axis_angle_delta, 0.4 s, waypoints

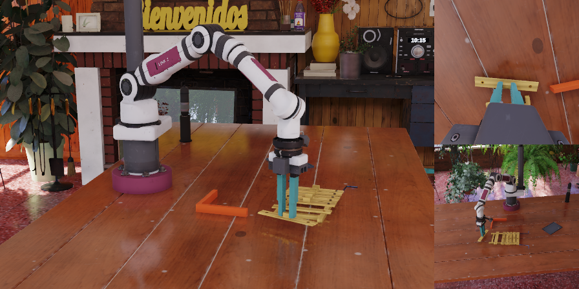R 439 -268 40, 0 -1 -100, -90 44 0, 17. Camera 556 -1611 514, -20 95 -23, 98 20 -1

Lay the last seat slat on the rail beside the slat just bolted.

position: 2.1 9.1 1.3; rotation: 0.04 -0.01 1.00 12.4; gripper: 1.4
